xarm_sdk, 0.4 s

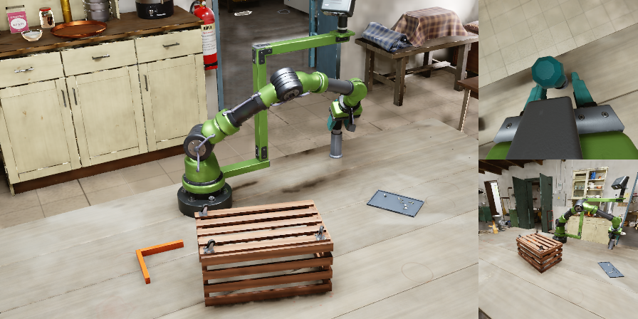R -70 532 125, -59 12 -80, 21 98 0, 50. Camera 1514 -548 981, -81 36 -46, 42 90 -4
arm.set_servo_cartesian([-70.2, 531.8, 124.5, -180.0, -36.9, 168.0])
arm.set_gripper_position(454)

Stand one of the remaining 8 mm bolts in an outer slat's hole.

arm.set_servo_cartesian([-39.5, 525.4, 142.4, -179.4, -37.0, 167.1])
